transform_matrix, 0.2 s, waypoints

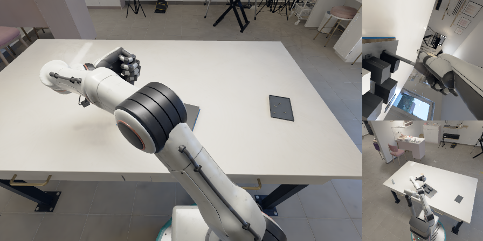R 601 289 164, 1 -96 -28, 100 2 -2, 0, tips 93 135 113, 30 46 98, 8 45 82, -17 46 76, -41 59 63. Base. Head 0 50. Camera 18 159 592, 64 0 -77, 0 -100 0
matrix: -0.028 1.000 0.011 0.601 0.282 0.018 -0.959 0.289 -0.959 -0.024 -0.283 0.164; gripper: 0.000; thumb: 0.093 0.135 0.113; index: 0.030 0.046 0.098; middle: 0.008 0.045 0.082; ring: -0.017 0.046 0.076; little: -0.041 0.059 0.063
base: 0.000 0.000 0.000
head: 0.000 0.874

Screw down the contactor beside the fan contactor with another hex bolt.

matrix: -0.028 1.000 0.011 0.601 0.286 0.018 -0.958 0.290 -0.958 -0.024 -0.287 0.162; thumb: 0.091 0.136 0.114; index: 0.030 0.046 0.093; middle: 0.008 0.049 0.081; ring: -0.017 0.048 0.074; little: -0.041 0.059 0.064
